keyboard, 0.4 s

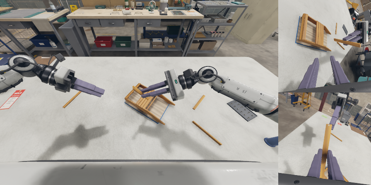R 23 356 272, -90 44 0, -12 -24 96, 16. L -186 352 272, 81 59 1, 58 -78 -23, 34. Base. Head 0 52. Camera 588, 0 79 62, 100 0 0

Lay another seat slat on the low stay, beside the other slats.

R> a1 f22 w23 i6 q4 l12 x4 L> a55 f31 w20 k22 q19 j9
